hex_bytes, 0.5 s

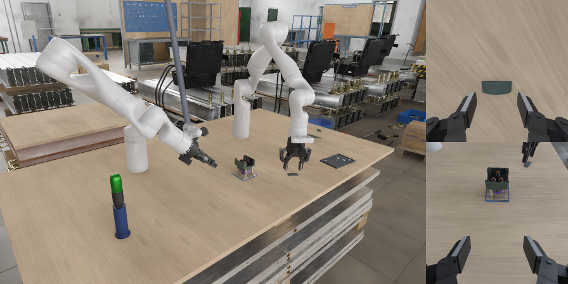R -16 515 1046, 57 67 48, 64 0 -77, 72. L 362 604 1187, 0 100 0, -100 0 -8, 57. Camera 645, 0 38 92, 100 -1 0

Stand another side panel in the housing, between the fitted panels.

80080080080080080027A7FF8098E280080080053E
